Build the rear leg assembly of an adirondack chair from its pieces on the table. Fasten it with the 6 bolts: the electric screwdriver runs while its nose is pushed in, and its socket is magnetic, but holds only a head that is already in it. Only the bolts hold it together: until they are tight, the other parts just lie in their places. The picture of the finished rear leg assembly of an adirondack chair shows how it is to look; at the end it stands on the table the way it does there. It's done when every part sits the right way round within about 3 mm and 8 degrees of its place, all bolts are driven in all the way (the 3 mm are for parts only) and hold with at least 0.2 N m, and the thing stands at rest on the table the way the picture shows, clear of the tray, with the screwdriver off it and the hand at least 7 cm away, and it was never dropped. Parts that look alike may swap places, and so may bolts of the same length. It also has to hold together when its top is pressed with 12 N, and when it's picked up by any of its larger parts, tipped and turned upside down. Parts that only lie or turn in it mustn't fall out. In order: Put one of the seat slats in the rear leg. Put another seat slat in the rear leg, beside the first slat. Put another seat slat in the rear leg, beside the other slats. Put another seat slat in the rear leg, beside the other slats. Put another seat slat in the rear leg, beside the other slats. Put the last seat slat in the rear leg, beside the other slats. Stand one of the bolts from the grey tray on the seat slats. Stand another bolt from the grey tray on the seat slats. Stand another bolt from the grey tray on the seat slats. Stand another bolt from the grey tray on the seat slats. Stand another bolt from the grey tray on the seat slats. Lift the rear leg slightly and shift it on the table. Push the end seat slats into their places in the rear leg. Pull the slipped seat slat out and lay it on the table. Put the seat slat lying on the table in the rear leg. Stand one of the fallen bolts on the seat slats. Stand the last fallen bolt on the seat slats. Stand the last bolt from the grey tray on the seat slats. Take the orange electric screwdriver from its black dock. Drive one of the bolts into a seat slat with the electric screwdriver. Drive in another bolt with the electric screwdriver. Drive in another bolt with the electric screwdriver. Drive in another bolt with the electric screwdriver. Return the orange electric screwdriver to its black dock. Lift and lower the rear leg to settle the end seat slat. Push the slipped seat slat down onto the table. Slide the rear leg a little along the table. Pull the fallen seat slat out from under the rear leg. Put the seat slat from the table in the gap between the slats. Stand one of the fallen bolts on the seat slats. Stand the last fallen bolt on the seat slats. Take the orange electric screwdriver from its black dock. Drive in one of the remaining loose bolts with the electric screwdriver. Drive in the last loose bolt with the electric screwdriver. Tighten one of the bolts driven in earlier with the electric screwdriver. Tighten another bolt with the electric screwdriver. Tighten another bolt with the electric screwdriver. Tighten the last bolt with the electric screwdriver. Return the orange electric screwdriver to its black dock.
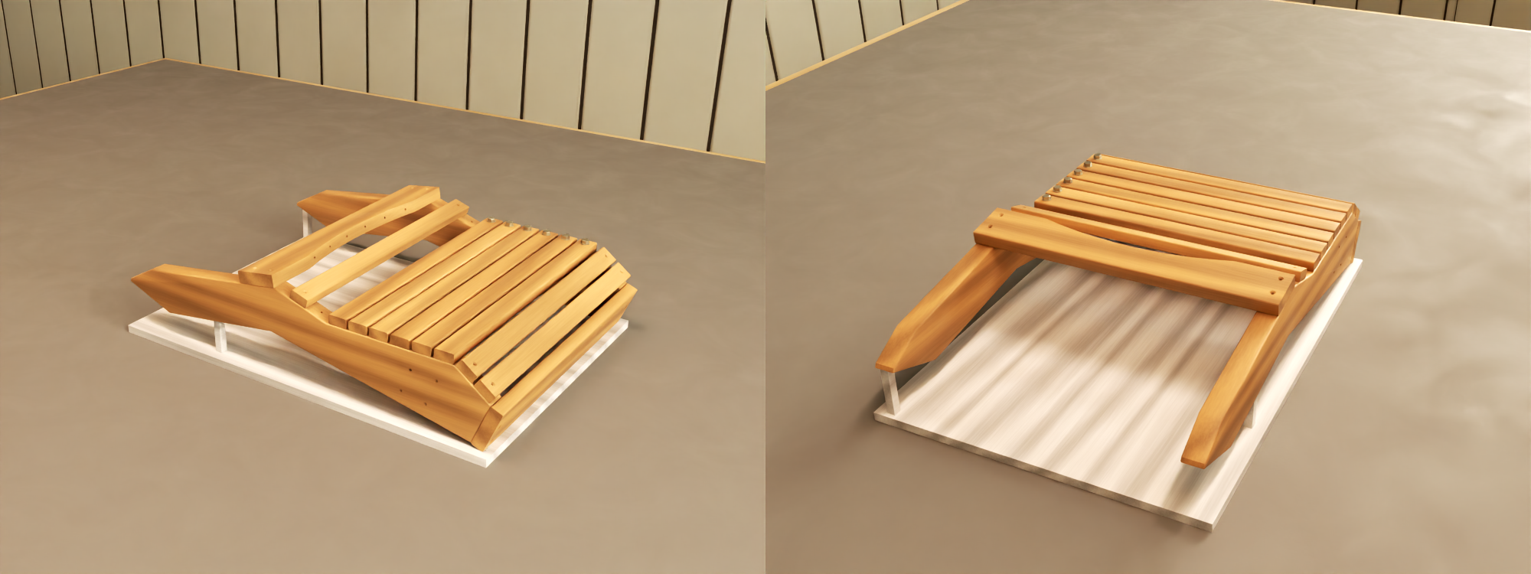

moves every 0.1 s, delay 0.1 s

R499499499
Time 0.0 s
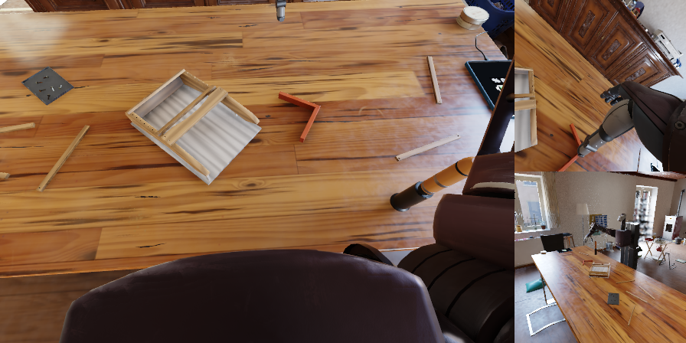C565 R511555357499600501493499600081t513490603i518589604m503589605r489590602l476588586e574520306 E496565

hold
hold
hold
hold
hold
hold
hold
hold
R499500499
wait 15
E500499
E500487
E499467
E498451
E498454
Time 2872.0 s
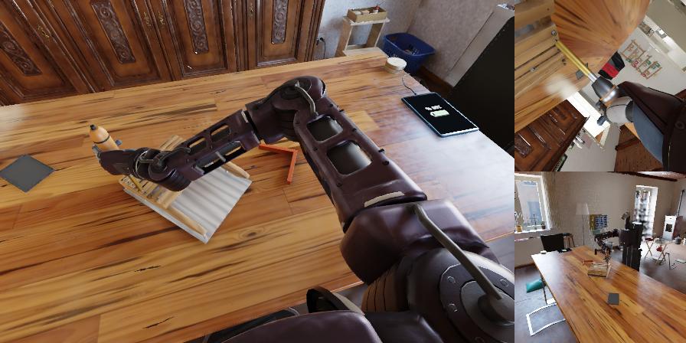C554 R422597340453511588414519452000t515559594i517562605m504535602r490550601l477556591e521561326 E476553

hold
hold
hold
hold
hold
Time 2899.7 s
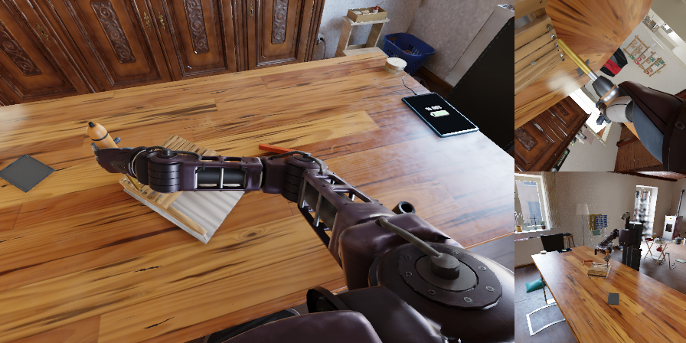C554 R422595340457510590412519456000t516558595i518562605m504535603r490547601l477555592e525594314 E476553

hold
hold
Rl501499500
hold
hold
hold
R500498499
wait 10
Rl499500500
Rt505526475
hold
Rm500494497l501499500
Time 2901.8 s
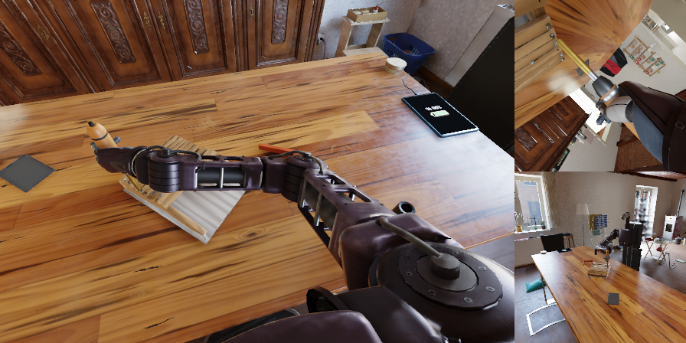C554 R422595340457510590412519456000t516558595i518562605m504535603r490547601l477555592e525594314 E476553

hold
Rt504526476
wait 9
Rl499500500
hold
hold
Rl501499500
hold
hold
hold
hold
hold
hold
hold
hold
Rl499500500
hold
hold
Ri500485497l501499500
hold
hold
hold
hold
Rt505526475
hold
R500499500
R500499502
R500499507500499499500t504526476
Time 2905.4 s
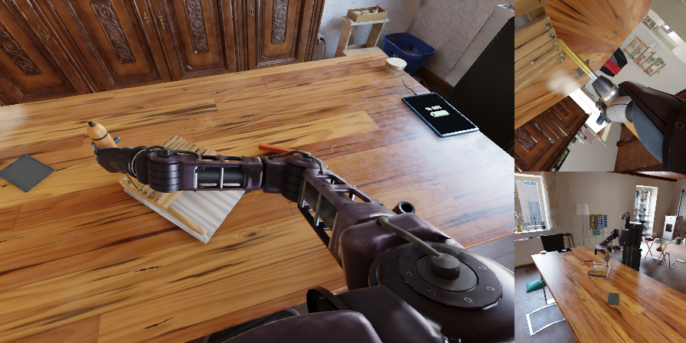C554 R422595340457510590412519456000t516559595i518562605m504535603r490547601l477554592e525594315 E476553

R500498513500498499500
R500498518500498500500
R501498519500498500500
R501500516501498500500
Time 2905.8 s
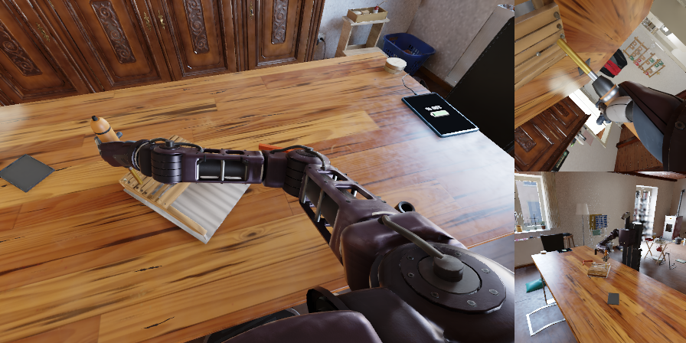C554 R422594345455510589413520454000t516558595i518562605m504535603r490547601l477554592e526592316 E476553

R501500513
R501500510500499500500
R500500509
R500501507
